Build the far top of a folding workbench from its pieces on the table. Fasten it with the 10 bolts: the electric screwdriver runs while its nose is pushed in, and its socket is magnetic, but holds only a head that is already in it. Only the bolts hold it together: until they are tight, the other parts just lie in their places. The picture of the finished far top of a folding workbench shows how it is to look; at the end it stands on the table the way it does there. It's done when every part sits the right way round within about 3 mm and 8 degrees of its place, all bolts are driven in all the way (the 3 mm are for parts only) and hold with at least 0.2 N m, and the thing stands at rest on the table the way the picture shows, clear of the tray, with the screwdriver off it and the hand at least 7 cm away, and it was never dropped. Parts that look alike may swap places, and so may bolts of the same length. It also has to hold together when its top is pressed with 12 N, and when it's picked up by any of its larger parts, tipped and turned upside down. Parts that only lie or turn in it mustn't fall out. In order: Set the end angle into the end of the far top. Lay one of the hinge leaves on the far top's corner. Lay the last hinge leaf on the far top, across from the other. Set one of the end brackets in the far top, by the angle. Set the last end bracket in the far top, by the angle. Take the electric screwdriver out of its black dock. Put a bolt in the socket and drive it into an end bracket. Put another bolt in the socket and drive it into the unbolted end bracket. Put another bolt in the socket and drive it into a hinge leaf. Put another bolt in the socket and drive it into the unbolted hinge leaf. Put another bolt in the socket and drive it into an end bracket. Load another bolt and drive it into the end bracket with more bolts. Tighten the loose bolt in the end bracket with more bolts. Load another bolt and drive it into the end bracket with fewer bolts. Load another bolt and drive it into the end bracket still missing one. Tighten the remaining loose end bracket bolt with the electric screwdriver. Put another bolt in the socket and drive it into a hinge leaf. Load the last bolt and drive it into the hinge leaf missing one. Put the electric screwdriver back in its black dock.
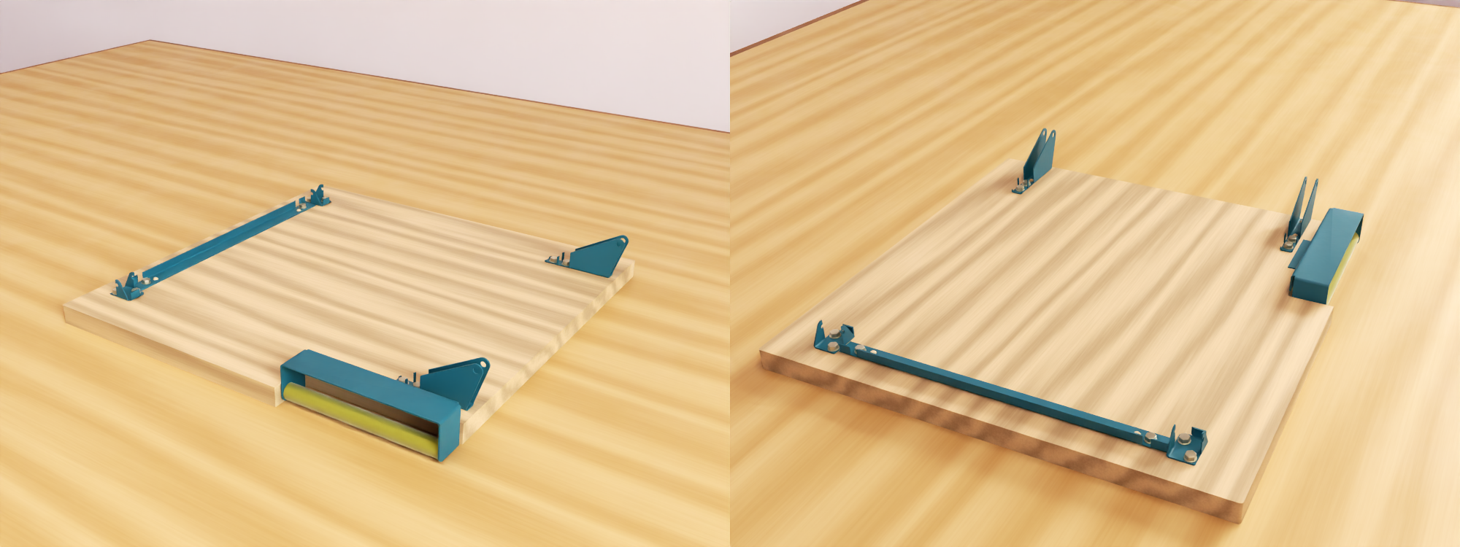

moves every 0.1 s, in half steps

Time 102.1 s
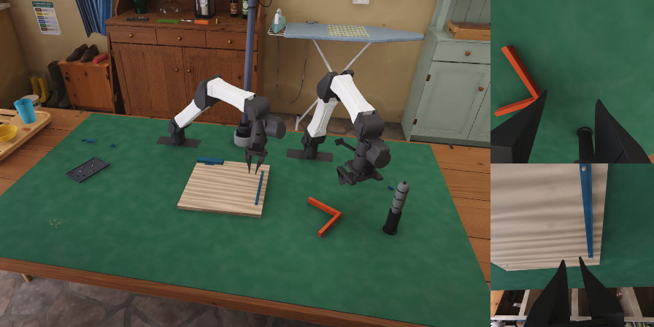C535 R506705529488588454598505483025 L595705515501600502594499534072

R390468455510502500500 L609512566502454498500
R387472461510502500504 L602512574502454500496
R384478468510502500500 L598512581502454500500
R384482474510502500503 L591512589500454500500
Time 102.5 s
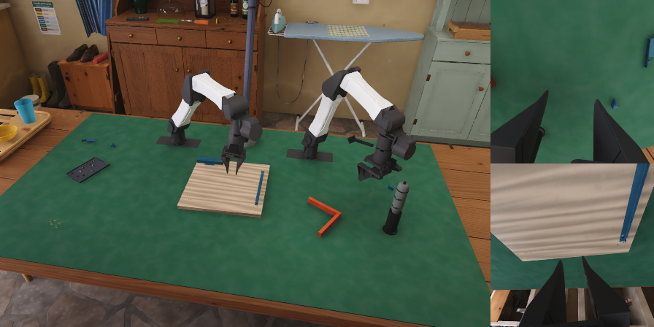C535 R487701522487591460598506482032 L612708528501600503581498558068

R381482479510502500500 L585512596500454498500
R378482486510500498504 L576512602500452498500
R378482494508500498500 L568514606502452500500
R380482502508500498504 L558514608502454500497
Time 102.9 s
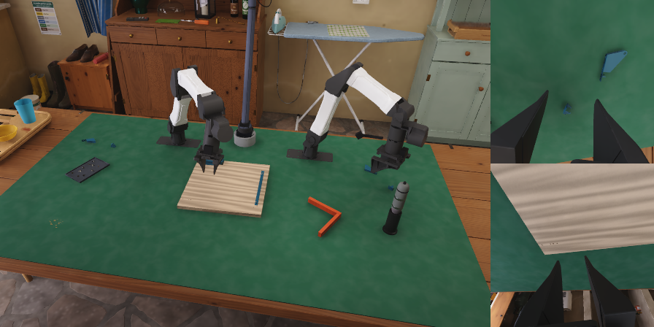C535 R466698520487593465598507482040 L626710545501600504561497579068

R381484508507502496500 L549514612502454500507
R382488514507502496504 L536512601500458500500
R382492520505502495500 L526510580500468500500
R381494526505500495504 L516506554500480500500
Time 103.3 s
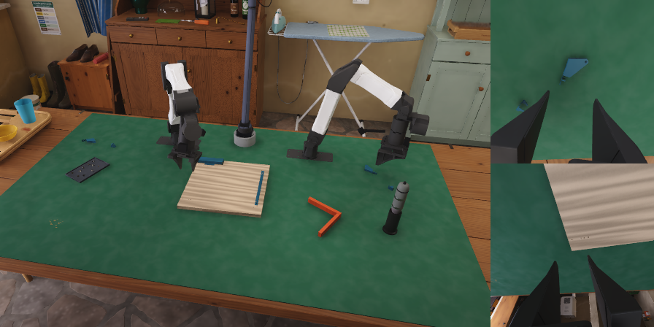C535 R445697522488594469598506481048 L632712560500600504541496591065

R381496534505500495500 L506504529
R384496542503500495503
R388500549503500495500
R392502557501500494504
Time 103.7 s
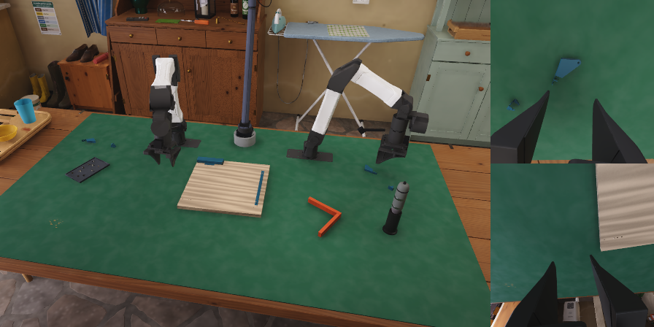C535 R425696529491595472598504481055 L633713563499600504539496592065

R397504562501500494500
R402506568499500494504
R411508573499500494500
R427510567497500495500
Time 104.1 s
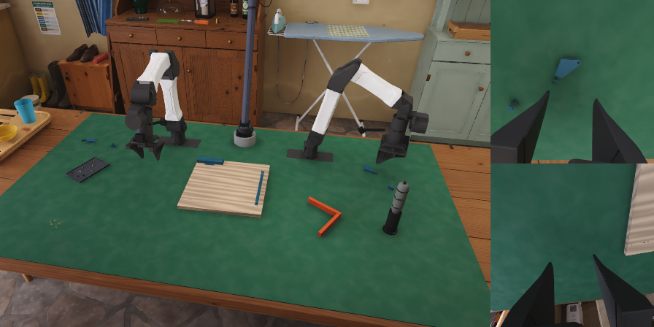C535 R408697540494596472598501481059 L633713563499600504539496592065

R446508553
R467506536
hold
R493502508498500500504
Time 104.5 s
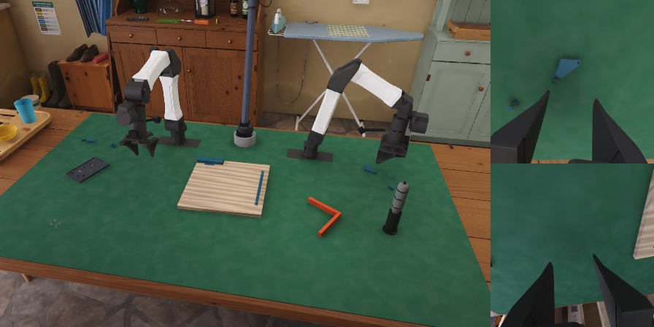C535 R402698546495596471598500481059 L633713563499600504539496592065

R498500502
hold
R498500500500500498497
hold
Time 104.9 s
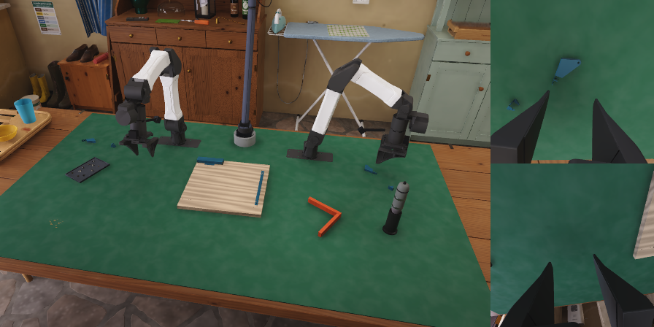C535 R402698546495595470598499481060 L633713563499600504539496592065

hold
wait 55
L498498500502498498503
L493498497502490498500
L487500495503476497495
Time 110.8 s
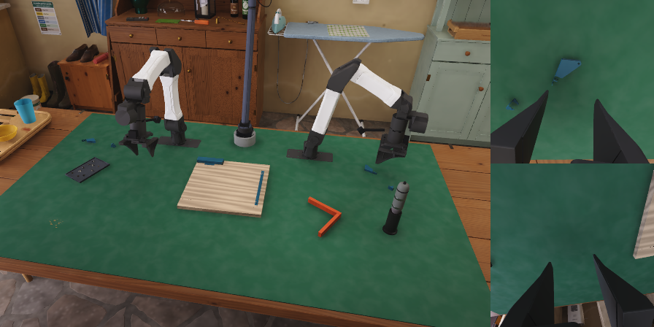C535 R402698546495595470598499481060 L632713563500600505535496593067

L480500492507456494500
L474502491508438492497
L475502489510426488500
L477504489509420486496
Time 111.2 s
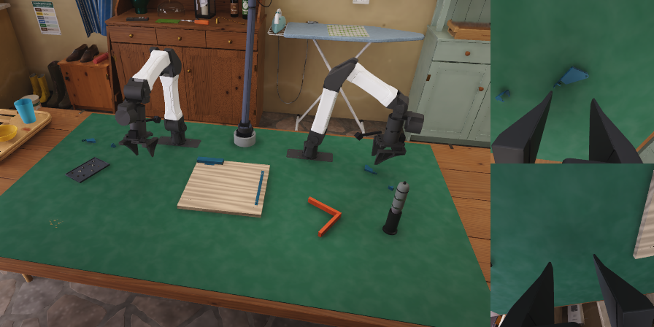C535 R402698546495595470598499481060 L628713561502599510499490599053

L479506490509418486500
L484506493509416484496
L489508494510416481500
L493508495509416477497
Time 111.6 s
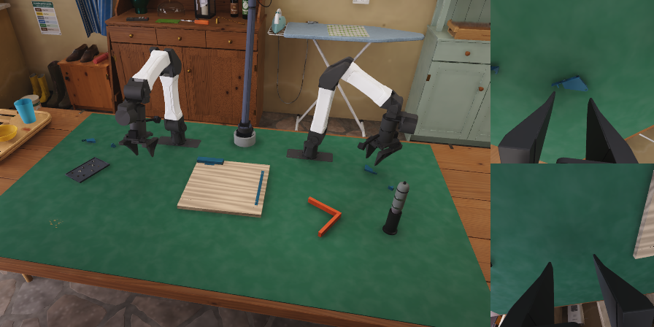C535 R402698546495595470598499481060 L625714560504598518450487586046

L496508499507418476500
L498508502507418476496
L501508506505422476500
L504506507505430476500
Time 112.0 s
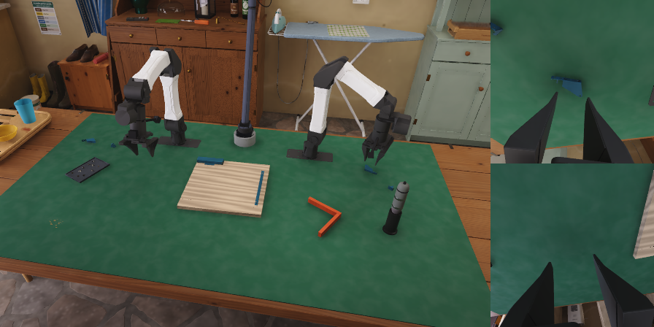C535 R402698546495595470598499481060 L625716560507597524415493552042

L504504507504444481500
L503502505503462485500
L503502503500478492500
hold
